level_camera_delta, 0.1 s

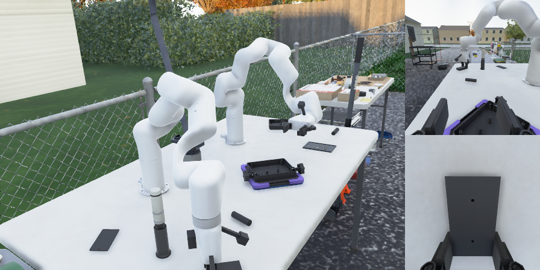R -21 644 756, 1 100 0, 10 0 -99, 50. L 367 481 1402, -60 0 -80, -80 0 60, 66. Camera 677, -2 32 95, 100 7 0

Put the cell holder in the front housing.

R508483514500491500491 L497498497
